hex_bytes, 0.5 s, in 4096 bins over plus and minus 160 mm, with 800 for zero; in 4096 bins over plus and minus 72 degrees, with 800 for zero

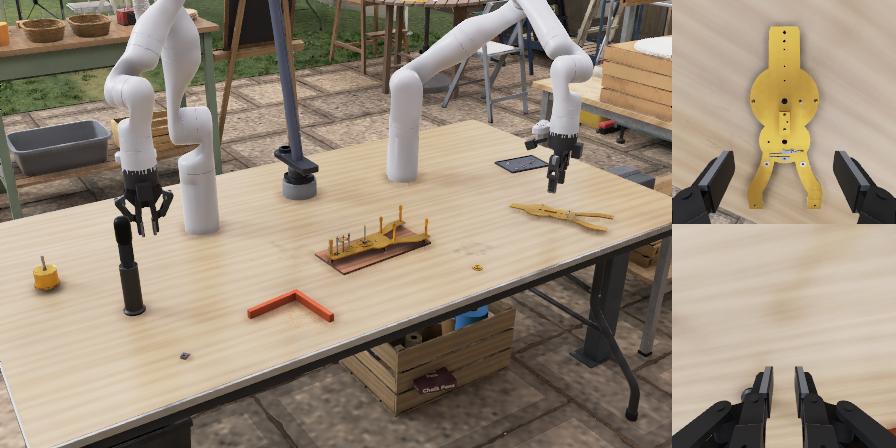R -434 739 1523, 1 100 0, 94 -1 34, 20. L 591 788 1862, -2 100 -6, 49 7 87, 85. Camera 876, 0 44 90, 100 1 0

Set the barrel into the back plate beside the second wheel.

8E52887FD7FD7FDAFEC40800800800800800800000
